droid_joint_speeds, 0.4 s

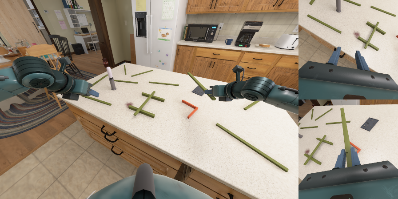R joints 74 79 -73 120 52 -50 -130, 534 -334 230, 80 8 -60, 7 -100 -5, 17. L joints 84 67 -71 125 67 -75 -131, 492 249 261, 63 -11 -77, -17 -99 0, 45. Torso joints 346. Base. Head -2 39. Camera 115 -3 526, 78 -3 -63, -4 -100 0

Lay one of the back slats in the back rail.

[0.07, -0.15, 0.08, 0.46, -0.24, -0.35, 0.27, 0.92, 0.00, 0.00, 0.00, 0.00, 0.00, 0.00, 0.00, 0.59, -0.001, 0.000, 0.000, 0.000, 0.00, 0.00]
